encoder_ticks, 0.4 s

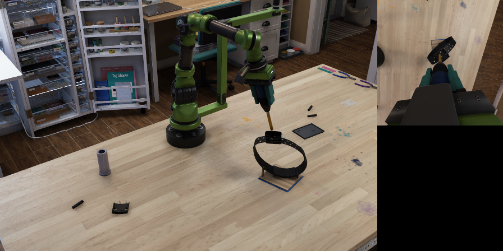R joints 17 6 20 85 -18 98 -140, 395 60 1092, 11 25 -96, 92 35 19, 38. Camera 1307 -844 1757, -72 47 -52, 56 83 -3
2240,2122,2274,3018,1842,3163,451,38

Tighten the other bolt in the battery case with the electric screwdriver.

2119,2243,2307,2851,1563,3336,507,28
